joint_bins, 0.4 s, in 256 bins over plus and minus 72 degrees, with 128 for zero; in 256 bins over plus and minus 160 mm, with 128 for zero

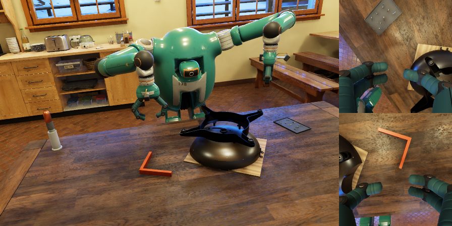R joints 86 61 -50 86 85 -102 136, 555 -260 197, 0 0 -100, -7 -100 0, 43, tips 0 -31 129, 12 30 131, -12 29 131. L joints 114 88 -88 113 -73 85 18, 440 299 243, -1 0 -100, 87 -50 0, 25, tips 0 22 129, 12 -21 131, -12 -20 131. Torso joints 442. Base. Camera 1452 -291 614, -91 11 -41, 15 99 -8

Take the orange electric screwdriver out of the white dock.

120 149 132 139 136 131 138 117 128 123 133 128 133 133 128 133 133 128 128 128 128 128 128 128 51 128 128 128 128 128 128 128 128 128 127 128 128 128
